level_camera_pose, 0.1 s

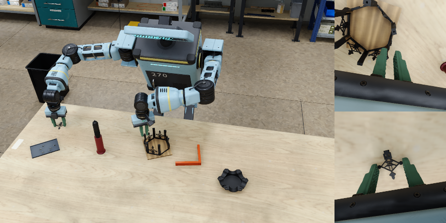R -671 1326 1515, 0 100 0, 100 0 1, 47. L -153 1220 1309, 0 100 0, -96 0 -29, 15. Base. Camera 2098, -2 64 77, 100 3 0
R332832629500600500600500501047 L462805577500600500404500471015 B500500500

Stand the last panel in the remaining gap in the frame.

R332831629500600500600500501043 L462804578498600499404498471020
